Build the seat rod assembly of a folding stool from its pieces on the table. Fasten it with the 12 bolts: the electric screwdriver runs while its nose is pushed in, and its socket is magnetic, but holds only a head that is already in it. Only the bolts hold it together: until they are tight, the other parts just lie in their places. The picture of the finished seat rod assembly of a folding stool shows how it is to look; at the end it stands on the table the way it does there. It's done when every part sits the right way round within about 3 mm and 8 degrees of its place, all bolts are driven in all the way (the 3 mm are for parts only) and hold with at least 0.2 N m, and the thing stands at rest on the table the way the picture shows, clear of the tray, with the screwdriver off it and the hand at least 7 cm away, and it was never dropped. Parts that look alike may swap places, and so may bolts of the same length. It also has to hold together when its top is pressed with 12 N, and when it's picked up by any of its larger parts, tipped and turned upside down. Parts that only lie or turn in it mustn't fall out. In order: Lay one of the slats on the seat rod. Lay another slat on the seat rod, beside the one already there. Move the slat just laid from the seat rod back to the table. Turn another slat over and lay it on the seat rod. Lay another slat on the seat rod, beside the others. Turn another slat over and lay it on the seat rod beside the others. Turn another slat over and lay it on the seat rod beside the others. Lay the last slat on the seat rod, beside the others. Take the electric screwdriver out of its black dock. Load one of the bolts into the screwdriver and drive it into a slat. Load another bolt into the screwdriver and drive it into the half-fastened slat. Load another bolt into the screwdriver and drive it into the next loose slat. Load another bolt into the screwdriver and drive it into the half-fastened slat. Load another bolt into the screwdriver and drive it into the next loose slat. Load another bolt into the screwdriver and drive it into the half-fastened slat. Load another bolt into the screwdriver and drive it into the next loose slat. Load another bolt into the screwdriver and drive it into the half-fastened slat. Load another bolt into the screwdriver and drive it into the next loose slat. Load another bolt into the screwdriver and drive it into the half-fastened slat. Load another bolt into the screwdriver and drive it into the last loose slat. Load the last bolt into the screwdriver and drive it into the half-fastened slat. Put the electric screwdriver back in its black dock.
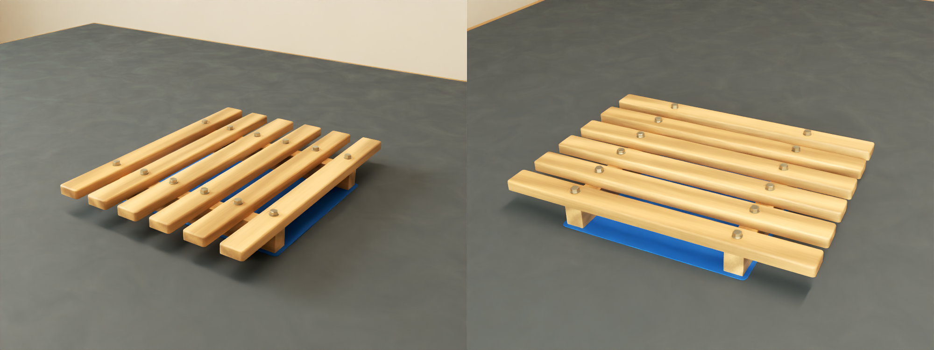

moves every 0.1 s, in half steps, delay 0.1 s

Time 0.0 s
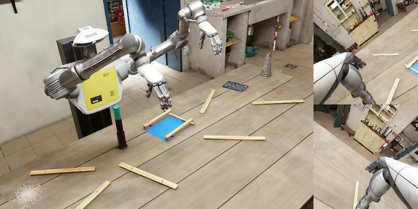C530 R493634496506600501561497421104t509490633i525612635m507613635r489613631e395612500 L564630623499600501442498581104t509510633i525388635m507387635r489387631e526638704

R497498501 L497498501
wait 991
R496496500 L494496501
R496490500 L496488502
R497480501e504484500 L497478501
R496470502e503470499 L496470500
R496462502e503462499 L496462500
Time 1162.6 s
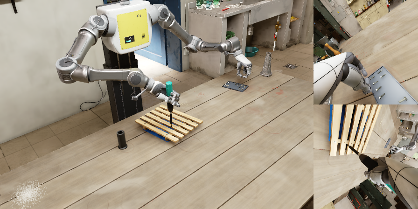C530 R513664532569537438545546577000t525581621i525583602m506548580r488546577e383623564 L631701675496600499432498573000t518461622i519438624m507453580r489457571e556666758

R499518502 L501536506502500497500
R498508503i500494497 L499520502
R498500503 L497506501
hold
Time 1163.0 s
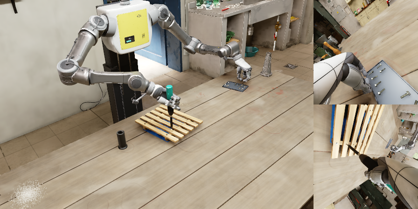C530 R513667531569537438545546577000t525581621i525582601m506548580r488546577e383625565 L632708676499600501432498573000t518461622i519438624m507453580r489457571e554668758

Ri499495497
hold
hold
Ri500495497
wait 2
Ri500495497
hold
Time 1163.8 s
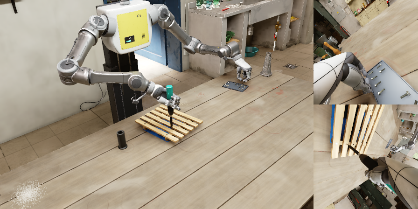C530 R514667531569537438545546577000t525582620i525581598m506548580r488546577e383625565 L632708676499600501432498573000t518461622i519438624m507453580r489457571e554668758

Rt503513490
hold
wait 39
R497498501
R498498496
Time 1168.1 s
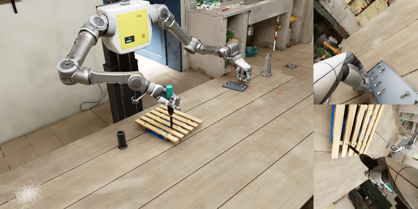C530 R513667531569537438545546577000t525581621i525581597m506548580r488546577e383625565 L632708676499600501432498573000t518461622i519438624m507453580r489457571e554668758

R499500494
R498502499
R499502502
R498502503
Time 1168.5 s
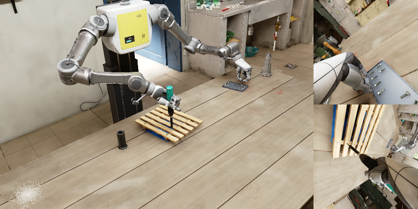C530 R514668530569537438545546577000t525581621i525581597m506548580r488546577e384625565 L632708676499600501432498573000t518461622i519438624m507453580r489457571e554668758

hold
R499500502
R500500500
R497500501
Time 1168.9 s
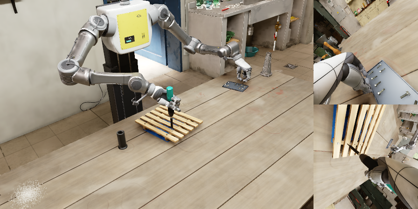C530 R514669530569537438545546577000t525581621i525581597m506548580r488546577e384626565 L632708676499600501432498573000t518461622i519438624m507453580r489457571e554668758

R496500502
hold
R498498503
R498498503
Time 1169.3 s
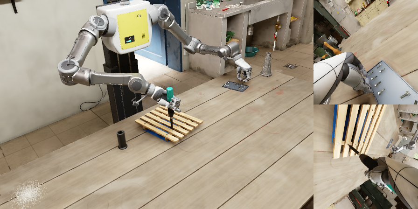C530 R514669530569537438545546577000t525581621i525581597m506548580r488546577e384626565 L632708676499600501432498573000t518461622i519438624m507453580r489457571e554668758

R495498504
hold
R495498504
hold
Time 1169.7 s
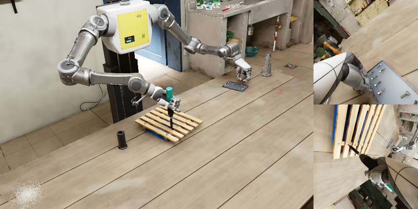C530 R513669531569537438545546577000t525581621i525581597m506548580r488546577e384626565 L632708676499600501432498573000t518461622i519438624m507453580r489457571e554668758

R495496504
hold
hold
R499498502
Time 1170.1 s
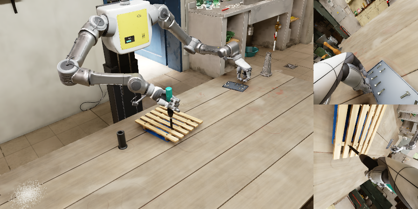C530 R513669531569537438545546577000t525581621i525581597m506548580r488546577e383626565 L632708676499600501432498573000t518461622i519438624m507453580r489457571e554668758

R502498501
hold
R500496500
hold
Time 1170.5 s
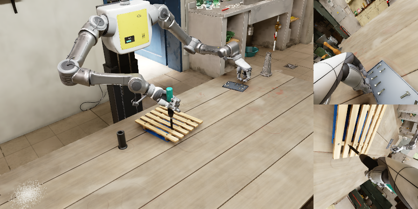C530 R513670531569537438545546577000t525581621i525581597m506548580r488546577e384626565 L632708676499600501432498573000t518461622i519438624m507453580r489457571e554668758

hold
R498498503
hold
hold
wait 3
